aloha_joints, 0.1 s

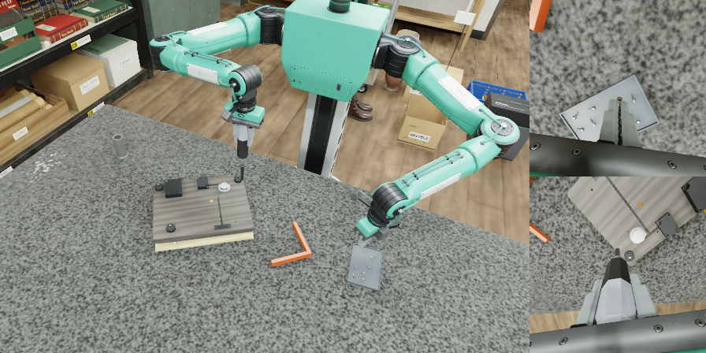R joints 86 34 -78 107 90 -100 68, 542 -115 1032, 0 -1 -100, 9 -100 0, 32. L joints 74 55 -92 96 84 -71 98, 589 322 827, 1 -11 -99, -84 53 -7, 2. Torso joints 639. Base. Camera 1359 272 1751, -67 -25 -69, -40 91 6
[1.295, 0.967, -1.614, 1.668, 1.462, -1.234, 1.708, 0.01, 1.501, 0.594, -1.369, 1.875, 1.563, -1.748, 1.189, 0.29, 0.639, 0.000, 0.000, 0.000]

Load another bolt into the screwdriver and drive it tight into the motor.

[1.213, 1.006, -1.544, 1.730, 1.653, -1.071, 1.761, 0.00, 1.513, 0.477, -1.367, 1.863, 1.571, -1.756, 1.295, 0.20, 0.640, 0.000, 0.000, 0.000]
